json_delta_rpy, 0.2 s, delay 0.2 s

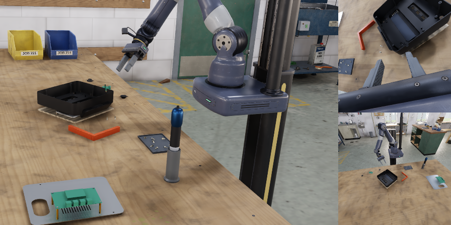R 417 -227 163, 63 38 -68, 30 -93 -24, 49. Base. Camera 1028 1602 664, -39 -86 -33, -92 39 8

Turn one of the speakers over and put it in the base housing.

{"arm": {"position": {"x": -28.2, "y": -30.3, "z": -4.4}, "rotation": {"roll": -4.1, "pitch": -3.7, "yaw": -7.8}, "grip": 0.40}}
